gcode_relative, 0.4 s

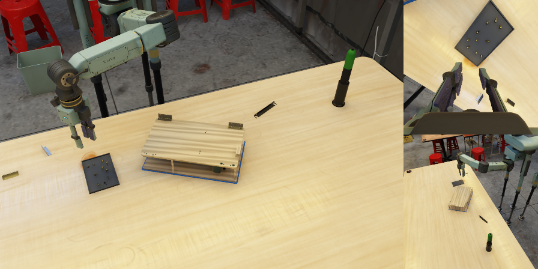R 707 -229 860, 0 0 -100, 68 -73 0, 36. Base. Camera 1696 -155 1713, -70 23 -68, 33 94 -3

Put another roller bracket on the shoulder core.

G91 G1 X-49.8 Y-76.3 Z-25.6 A-0.3 B0.2 C-12.7 S35.9
